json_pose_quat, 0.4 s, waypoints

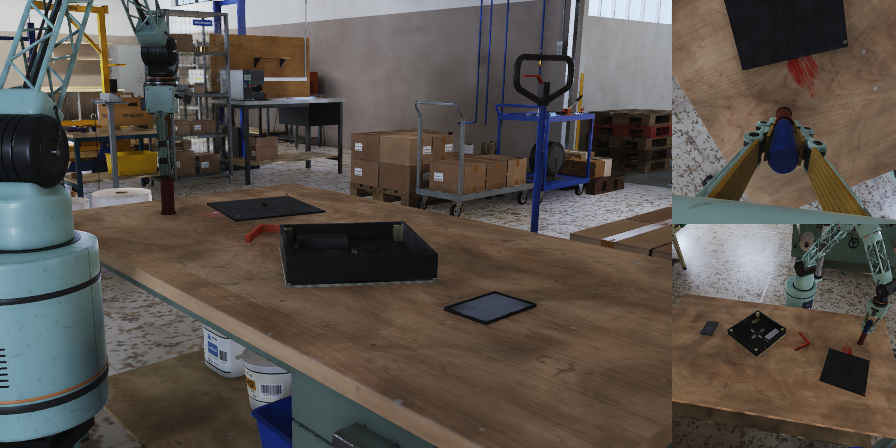R 763 22 146, 0 0 -100, -96 -28 0, 31. Base. Camera -1141 -808 419, 96 15 -22, 16 -99 0
{"arm": {"position": [0.763, 0.022, 0.146], "rotation": [0.003, 0.800, -0.600, 0.001], "gripper": 0.031}, "base": [0.000, 0.000, 0.000]}

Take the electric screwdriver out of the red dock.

{"arm": {"position": [0.763, 0.023, 0.186], "rotation": [0.002, 0.800, -0.600, 0.001], "gripper": 0.021}}
